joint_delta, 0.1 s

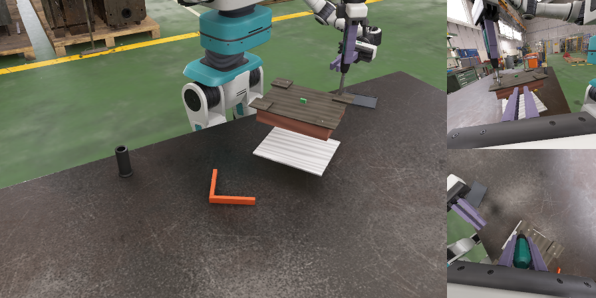R joints 106 15 -95 70 -76 91 15, 542 -57 322, 5 4 -100, 64 -77 0, 27. L joints 26 42 -35 90 -51 65 -85, 448 70 220, 0 -99 -14, -100 1 0, 13. Torso joints 404. Base. Camera 1045 -1124 802, -56 58 -59, 72 69 0

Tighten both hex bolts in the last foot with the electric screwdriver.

R486505516497496502281473 L500499500497500501499500 B500500500
